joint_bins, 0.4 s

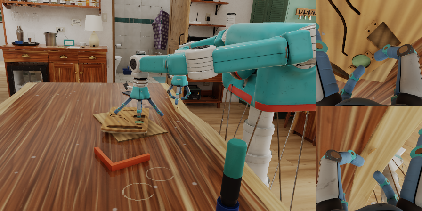R joints 44 66 -57 135 -111 90 92, 309 -262 813, 0 0 -100, -96 30 0, 26, tips 0 -20 111, 96 0 109, 0 20 111, -90 0 114. L joints 83 7 -74 50 -100 82 -37, 520 -25 811, 0 -1 -100, -10 -99 1, 26, tips 0 20 111, 96 0 109, 0 -20 111, -92 0 112. Torso joints 401. Base. Camera 577 951 1166, -13 -94 -30, -99 12 5

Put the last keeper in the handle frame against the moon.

124 128 126 125 123 125 127 53 128 128 128 128 128 128 128 128 128 128 128 128 128 128 128 128 128 128 128 53 128 128 128 128 128 128 128 128 128 128 128 128 128 128 128 128
